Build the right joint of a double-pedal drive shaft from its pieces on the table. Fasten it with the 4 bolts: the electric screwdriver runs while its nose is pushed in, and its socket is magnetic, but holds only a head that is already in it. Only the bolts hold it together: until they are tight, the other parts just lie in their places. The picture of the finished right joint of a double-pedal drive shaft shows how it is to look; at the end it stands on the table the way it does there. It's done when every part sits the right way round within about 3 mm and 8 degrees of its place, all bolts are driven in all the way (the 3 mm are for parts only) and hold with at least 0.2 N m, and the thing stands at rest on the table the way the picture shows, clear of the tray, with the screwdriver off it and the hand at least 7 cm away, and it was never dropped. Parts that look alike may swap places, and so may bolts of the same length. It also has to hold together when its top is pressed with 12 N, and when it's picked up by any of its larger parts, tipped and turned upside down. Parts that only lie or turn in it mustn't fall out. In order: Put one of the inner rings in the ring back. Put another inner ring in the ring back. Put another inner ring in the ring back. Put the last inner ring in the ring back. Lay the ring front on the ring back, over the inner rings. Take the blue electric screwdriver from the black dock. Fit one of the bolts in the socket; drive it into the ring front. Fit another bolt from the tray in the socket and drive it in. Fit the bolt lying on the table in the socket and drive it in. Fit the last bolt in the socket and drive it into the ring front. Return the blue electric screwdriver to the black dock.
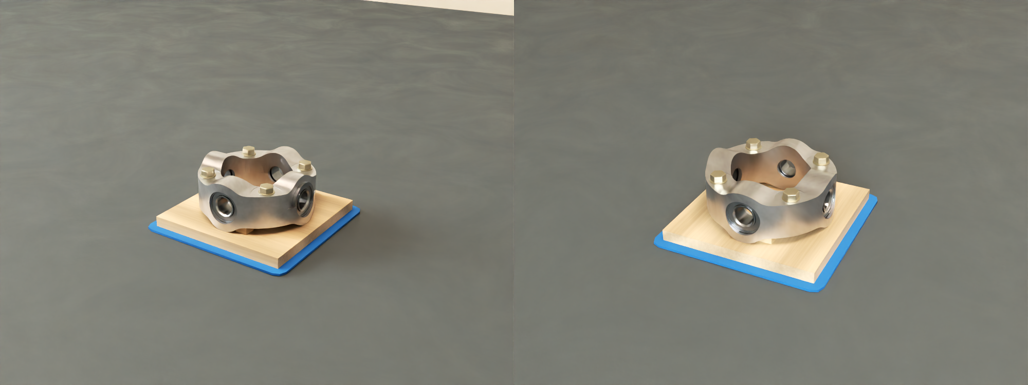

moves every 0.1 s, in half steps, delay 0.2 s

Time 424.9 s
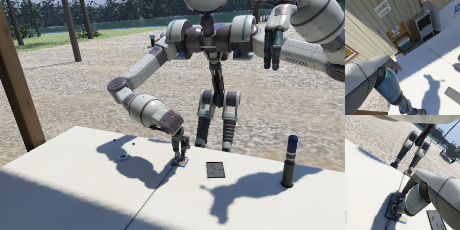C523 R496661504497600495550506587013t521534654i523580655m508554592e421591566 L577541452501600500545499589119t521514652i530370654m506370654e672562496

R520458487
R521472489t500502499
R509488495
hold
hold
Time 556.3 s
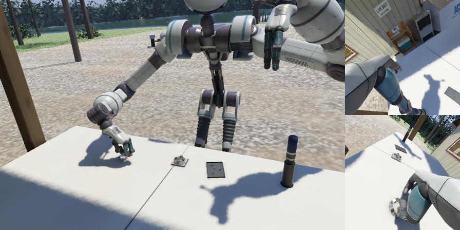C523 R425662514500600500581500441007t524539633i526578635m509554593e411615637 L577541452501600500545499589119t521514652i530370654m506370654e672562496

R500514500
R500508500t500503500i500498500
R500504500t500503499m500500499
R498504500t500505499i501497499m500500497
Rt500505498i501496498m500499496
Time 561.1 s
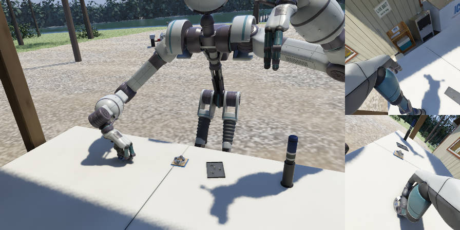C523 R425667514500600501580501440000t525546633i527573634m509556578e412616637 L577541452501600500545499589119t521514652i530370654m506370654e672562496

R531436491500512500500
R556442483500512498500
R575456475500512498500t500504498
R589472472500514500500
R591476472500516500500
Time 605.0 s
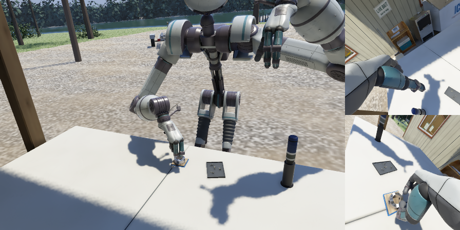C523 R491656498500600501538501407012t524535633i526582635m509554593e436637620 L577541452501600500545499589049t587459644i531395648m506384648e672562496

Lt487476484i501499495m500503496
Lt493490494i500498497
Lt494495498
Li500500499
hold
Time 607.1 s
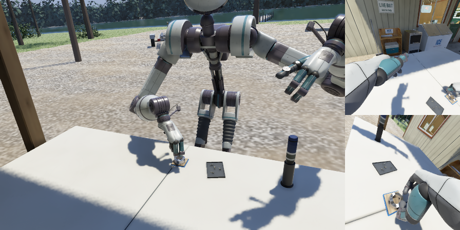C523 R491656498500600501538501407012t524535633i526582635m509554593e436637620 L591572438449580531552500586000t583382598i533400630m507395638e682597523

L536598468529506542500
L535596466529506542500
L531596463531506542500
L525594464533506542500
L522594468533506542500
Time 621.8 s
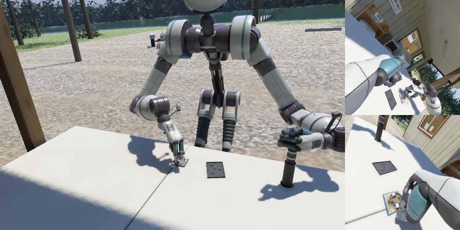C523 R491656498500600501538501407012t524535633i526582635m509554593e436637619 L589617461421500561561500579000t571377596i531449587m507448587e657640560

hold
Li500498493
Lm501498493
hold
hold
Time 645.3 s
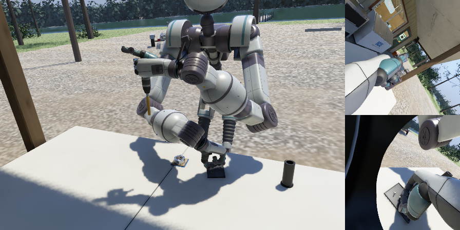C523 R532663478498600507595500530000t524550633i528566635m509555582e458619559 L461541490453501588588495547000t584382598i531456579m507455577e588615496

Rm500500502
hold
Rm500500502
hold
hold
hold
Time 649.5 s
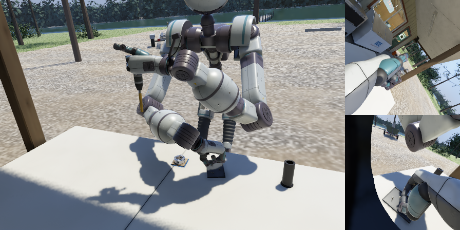C523 R531658478505597525598491515000t524550633i528566635m509554586e459618557 L451538494453501588588495547000t584382598i531456579m507455577e582613495

R488492500527522492500 L438508534e482476487
R486494500529524492500 L449512526e492476485
R484492498527524492500 L462512518e497482490
R481492497527524494500 L477510511
R482492499527522494500 L491506505
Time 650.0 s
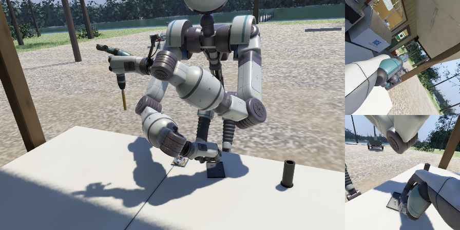C523 R527654479519586547598483490000t524550633i528566635m509554586e457617557 L434539503453501588588495547000t584382598i531456579m507455577e573607493

R482490499527522492500
R482490499527524492500
R480492501529524494500
R480492503527522494500
R480492503527522492500
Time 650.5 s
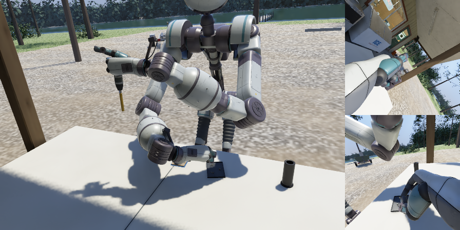C523 R522651479538568562591483462000t524550633i528566635m509554586e456620561 L432540504453501588588495547000t584382598i531456579m507455577e572607493

R478494501527524492500
R478494501527524492500e482514527
R478492503529522492500
R479492507529522492500
R481490505527524492500
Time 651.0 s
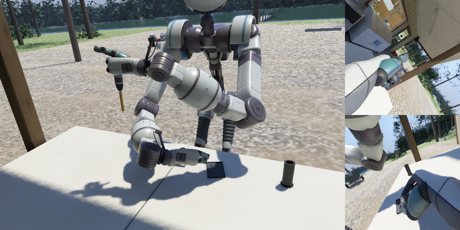C523 R518648479555550567581489442000t524550633i528566635m509554586e453622566 L432540504452501588588495548000t584382598i531456579m507455577e572607493

R475488506527524492500
R461482508525524488500e486524545
R443470509522524485500
R427462513519524481500
R418456516515524480500
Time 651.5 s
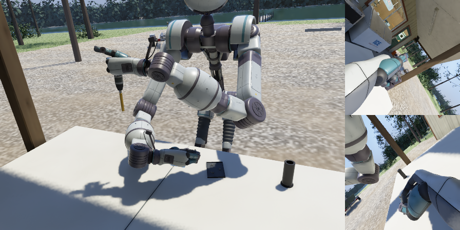C523 R510643481573528563566499425000t524550633i528566635m509554586e449627576 L432540504452501588588495548000t584382598i531456579m507455577e572607493

R414458519513524480500
R410462522513522480500
R406468520511520480500
R402472519509518480500
R404476520508516483500e472498543
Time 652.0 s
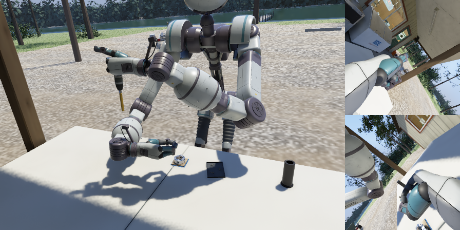C523 R485630485589504546546500411000t524550633i528566635m509554586e439632595 L432540504452501588588495548000t584382598i531456579m507455577e572607493

R410478520508516483500
R421484516506514485500
R437490510504512487500
R456490507504508489500 L500498500
R473494506503504493500
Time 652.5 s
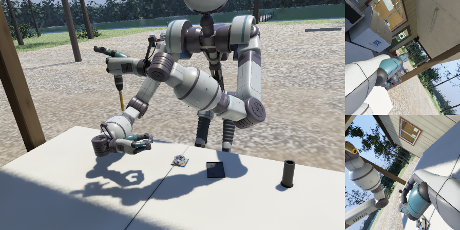C523 R463624489594489533533500406000t524550633i528566635m509554586e434631604 L432540504452501588588495548000t584382598i531456579m507455577e572607493

hold
R496498501500500498500
hold
hold
hold
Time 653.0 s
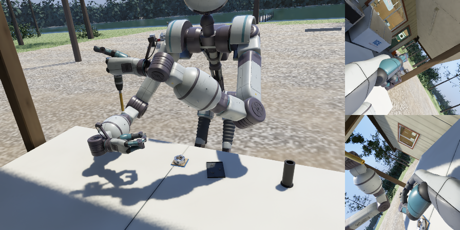C523 R459623489594486531531500405000t524550633i528566635m509554586e433631606 L432540504452501588588495547000t584382598i531456579m507455577e572607493

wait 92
R500500500502496500500 L508504501498502500500
R500500500508490497500 L525516502500506500500
R500502498512484496500 L543534504500508498500
R502502498514480496500 L557548506501512496500
R502500498510482497500 L564558507502516498500
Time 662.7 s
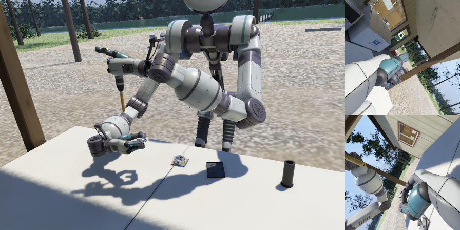C523 R459623490592483535536503407000t524550633i528566635m509554586e433630602 L435543505455500589589495545000t584382598i531456579m507455577e576610494

L564566507502516498500
L554568506500514498500e546532521
R500500502500500500500 L537568505
L518558501
L504548501
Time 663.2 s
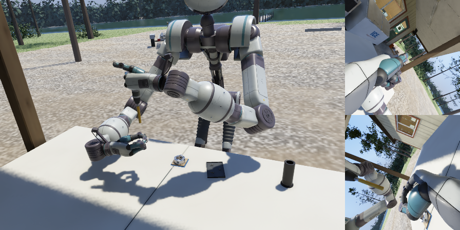C523 R459623489588479542545507411000t524550633i528566635m509554586e433628598 L451559507465499594593492535000t584382598i531456579m507455576e589620500

L498530502
L498514502498502498500
R500498500 L500502502
hold
hold
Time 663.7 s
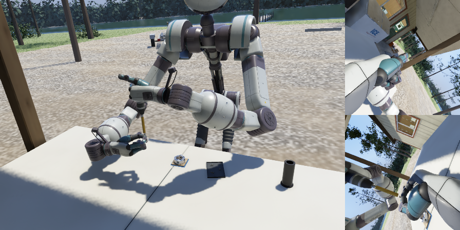C523 R459624490588479542545507411000t524550633i528566635m509554586e433628598 L452569507466499594594492534000t584382598i531456579m507455576e590623503

hold
L500498500
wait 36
L500502502
L501506504
L499506504
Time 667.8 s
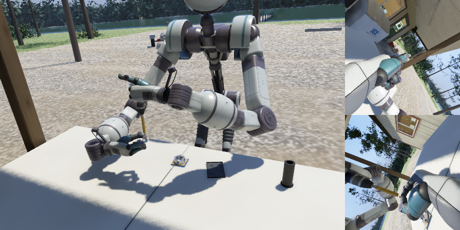C523 R459623489588479542545507411000t524550633i528566635m509554586e433628598 L452569507466499594594492534000t584382598i531456579m507455576e590623503

hold
L500500500
L502502500
hold
L500500502
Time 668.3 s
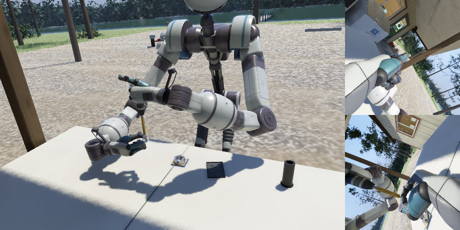C523 R459623489588479542545507411000t524550633i528566635m509554586e433628598 L452570508466499594594492534000t584382598i531456579m507455576e590624504

hold
L500500500
hold
L502500500
L504500501
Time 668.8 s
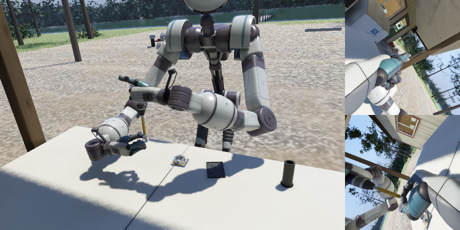C523 R459623490588479542545507411000t524550633i528566635m509554586e433628598 L452570508466499594594492534000t584382598i531456579m507455576e590624504

hold
L500500502
hold
L498500500
hold
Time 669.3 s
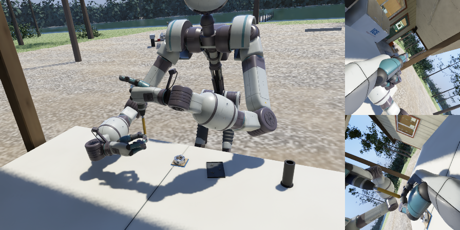C523 R459623489588479542545507411000t524550633i528566635m509554586e433628598 L453570508466499594594492534000t584382598i531456579m507455576e591624504

hold
hold
hold
hold
hold
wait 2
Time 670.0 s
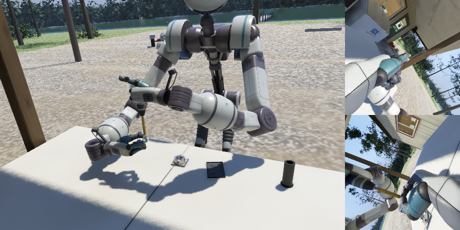C523 R459623489588479542545507411000t524550633i528566635m509554586e433628598 L453570508466499594594492534000t584382598i531456579m507455576e590624504

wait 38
Rt500499500i500501500
hold
Rt500498500i500502500
Rt500497500i499503500m500500501
Rt500494500i499506500m500500504
Rm500500503
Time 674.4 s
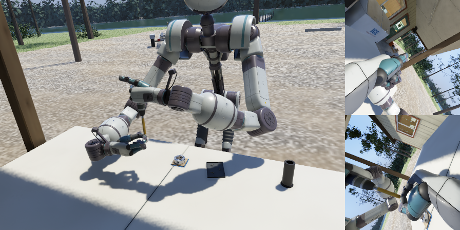C523 R459623489588479542545507411000t524549633i528568635m509554586e433628598 L453570508466499594594492534000t584382598i531456579m507455576e590624504

Rt500496500i499504500m500500503
Rm500500503
hold
hold
L500496500
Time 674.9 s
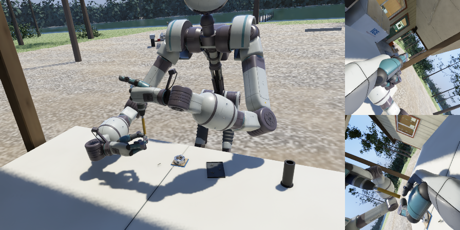C523 R459623489588479542545507411000t524543633i527574635m509554591e433628598 L453570508466499594594492534000t584382598i531456579m507455576e590624504

L502480502
L509468503500498500500
R500500500 L534482509498496500500
R498502500 L559512515498496500500
R485506494497504509500 L576536519500494500500e587528527
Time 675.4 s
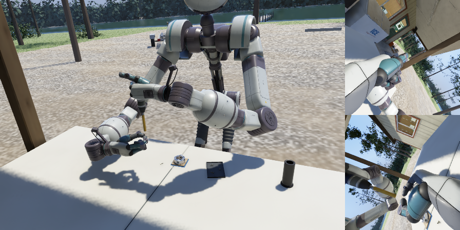C523 R459623489588479542544507411001t524543633i527574635m509554592e433628598 L455567509465499594593492535000t584382598i531456579m507455576e593623503

R466508489492510517500 L578552521500494500500
R442490505486518526500e454474531 L574560521498494500500
R431474528483522535500 L568566524498494500500
R437466542482526543500 L566570524498494498500
R454470543483528545500 L564574525500496498500
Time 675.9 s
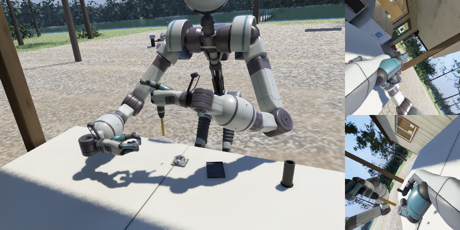C523 R448623490595499533533506406001t524543633i527574635m509554592e425623604 L475580514458499591591493541000t584382598i531456579m507455576e617632514

R460472540487528546500 L563570519500494500500
R459476538489530548500 L557568518500494500500
R460480540491530548500 L545566514
R462486542495528545500 L528562510498500500500
R467492535496526541500 L511550504498500500500
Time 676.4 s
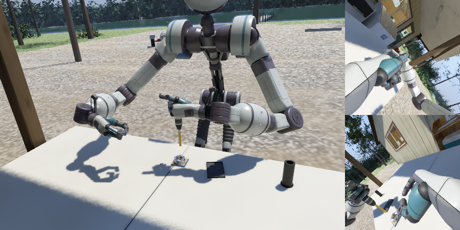C523 R436618500590544505504503400001t524543633i527574635m509554592e411615632 L490599519453499588588492547000t584382598i531456579m507455576e637637531

R475494524497520533500 L500536500
R488498514499512518500 L498520498
hold
hold
hold
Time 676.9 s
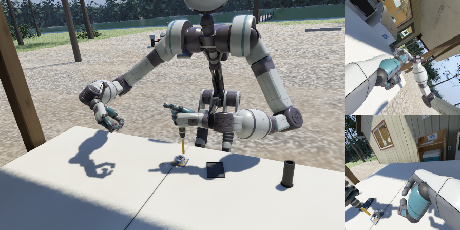C523 R430618505576564491489500401001t524543633i527574635m509554592e405606647 L492608519453499588588492547000t584382598i531456579m507455576e638640535

hold
hold
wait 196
L500490500
L498470500
L487446496
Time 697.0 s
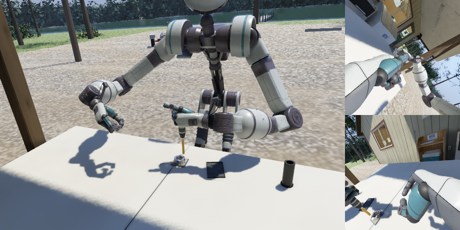C523 R430618505576564491489500401001t524543633i527574635m509554592e405606647 L492607519453499588588492547000t584382598i531456579m507455576e638639535

L470428488
L453418483
L439414483
L433416484
L435416482
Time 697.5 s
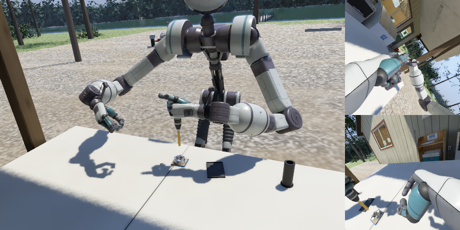C523 R430618505576564491489500401001t524543633i527574635m509554592e405606647 L484591517453499588588492546000t584382598i532456579m507455576e627635522

R510500499500498502500t500501500 L435420482498498498500e430464436
R531504493501496506500t500502500i500499500m500500499 L433422482
R555508488501494510500m500500497 L431426482
R574510483502492514500m500500496 L428428480
R586512481501490518500t500499500m499500502 L426430477
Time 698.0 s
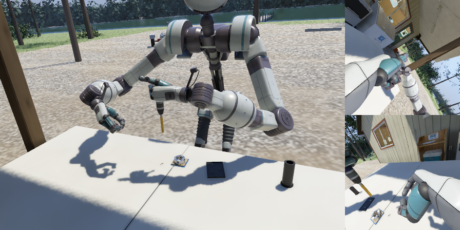C523 R435619504575566494491500400000t524544633i527574635m509554592e406607644 L466569512454499589588492546000t584382598i532456579m507455576e607626506

R592516482501488520500 L424430477
R594520480501486520500m500500503 L424434479
R596524478501486518500m500500501 L425440483
R595526476499488518500 L429446484
R594530478499488520500 L437452485
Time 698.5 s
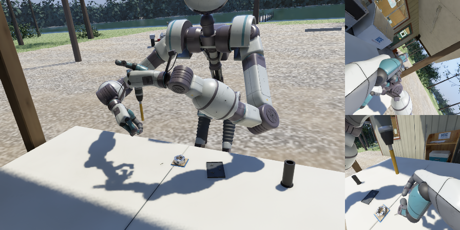C523 R458624499563578502502501400000t524544633i527573635m508554592e408611632 L446551507454499589588492546000t584382598i532456579m507455576e584615496

R594532480499486520500 L448462488
R594534480497486521500 L462474490e473466482
R594538480497488521500 L477484493e493468479
R592542480497488521500 L491492495
R592544480497486521500
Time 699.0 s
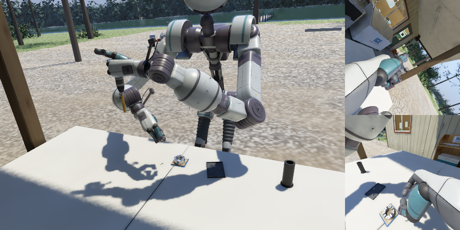C523 R480632494548587508513502401000t524544633i527573635m508554593e414616620 L432541504454500589588492546000t584382598i532456579m507455576e572607493

R594542480495486519500e539522439
R592542480495488519500
R587546485495488521500
R581546488493486521500 L500498500
R579548488493486521500
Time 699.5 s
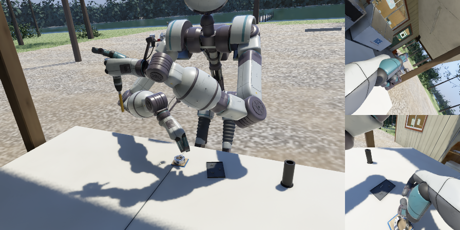C523 R507646488529595510526503403000t524544633i527573635m508554593e427624601 L431540503453499588588492547000t584382598i532456579m507456576e572605491

R575548487495488519500
R563544489496490513500
R544540493497494509500
R520536499
R507526503
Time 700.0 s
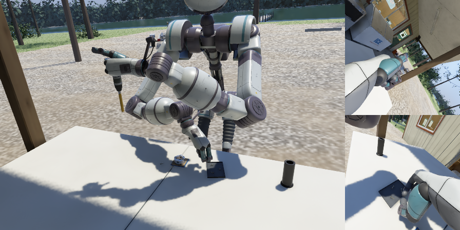C523 R525658485512599508536504407000t524544633i527573635m508554593e438629591 L431540503453499588588492547000t584382598i532456579m507456576e572605491

R498512502
hold
hold
hold
R500500500
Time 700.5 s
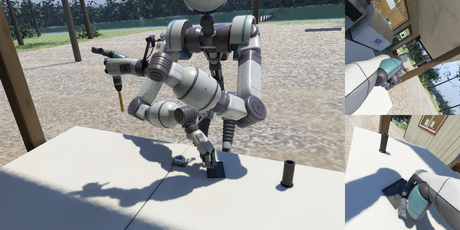C523 R526663485511599508536504407000t524544633i527573635m508554593e439630592 L431540503453499588588492547000t584382598i532456579m507456576e572605491

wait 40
R502500502
R511504504500504500500
R521508507500510500500
R517512508
R509514505500504500500
R502512500
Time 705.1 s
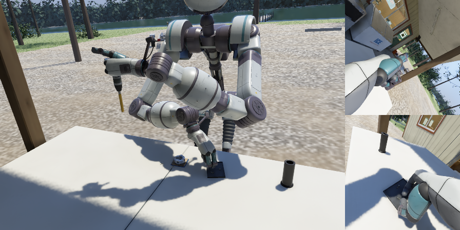C523 R529664486511599508532504405000t524544633i527573635m508554593e442633593 L431540503453499588588492547000t584382598i532456579m507456576e572605491

R500512500
R500512500
R500512500
R502508500
Rt500500501
